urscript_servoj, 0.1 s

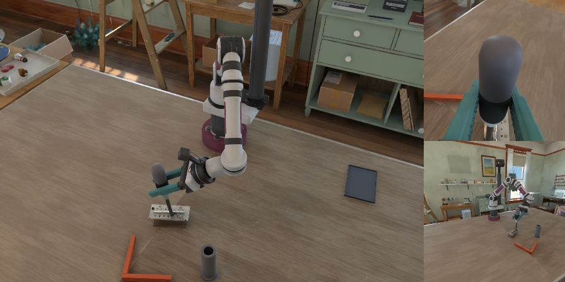R joints -28 42 93 -87 89 -77, 455 10 948, 27 -81 -52, -94 -35 6, 34. Camera 989 458 1718, -66 -34 -67, -45 89 -1
servoj([-0.4869, 0.7375, 1.6227, -1.5147, 1.5488, -1.3390])
rq_move(147)

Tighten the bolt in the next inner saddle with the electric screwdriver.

servoj([-0.4887, 0.7419, 1.6302, -1.5123, 1.5403, -1.3210])
rq_move(254)
